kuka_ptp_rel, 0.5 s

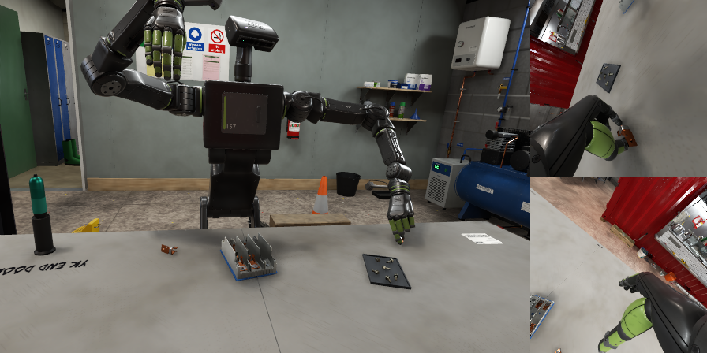R joints 102 39 -54 92 -110 109 -137, 515 -214 469, 0 0 -100, 100 0 0, 96, tips 15 -12 123, 21 106 124, 4 106 125, -13 107 122, -28 104 102. L joints 38 87 -74 95 108 -15 -62, 418 479 16, 24 24 -94, -72 69 -1, 14, tips 16 -26 124, 15 -67 126, 7 -44 68, -10 -41 60, -22 -40 55. Torso joints 403. Base. Camera 1237 -176 441, -94 22 -25, 21 98 6

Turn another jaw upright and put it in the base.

R: PTP_REL {A1 0.00, A2 0.05, A3 0.02, A4 0.05, A5 0.03, A6 0.01, A7 0.01}
L: PTP_REL {A1 0.81, A2 1.21, A3 0.61, A4 1.37, A5 -1.73, A6 -1.22, A7 2.33}
L: GRIP(13.3)
L: SET_middle({middle_x 0.3, middle_y 0.1, middle_z 3.6})
L: SET_ring({ring_x 0.1, ring_y 1.2, ring_z 5.3})
L: SET_little({little_x -0.1, little_y 0.9, little_z 4.2})
